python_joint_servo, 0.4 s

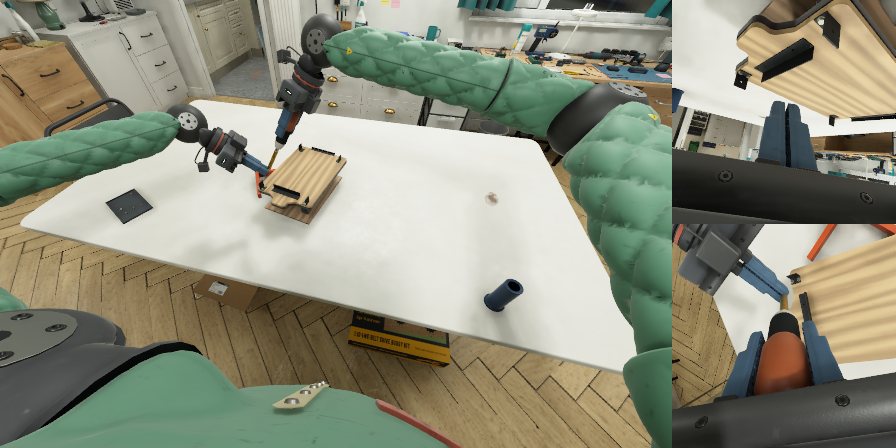R joints 91 10 -83 94 -76 70 8, 671 290 289, -17 47 -87, 94 -19 -28, 34. L joints 44 81 -49 121 112 -52 136, 643 364 171, 24 -68 -70, 94 33 0, 1. Torso joints 610. Camera 138 25 605, 63 15 -76, 24 -97 0
right.servo_j([1.583, 0.178, -1.440, 1.648, -1.331, 1.230, 0.135])
right.gripper.move(0.034)
left.servo_j([0.763, 1.415, -0.853, 2.103, 1.952, -0.912, 2.370])
left.gripper.move(0.001)
torso.move(0.610)

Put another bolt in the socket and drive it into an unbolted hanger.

right.servo_j([1.581, 0.181, -1.436, 1.647, -1.327, 1.231, 0.131])
right.gripper.move(0.000)
left.servo_j([0.763, 1.415, -0.851, 2.103, 1.959, -0.907, 2.367])
left.gripper.move(0.000)
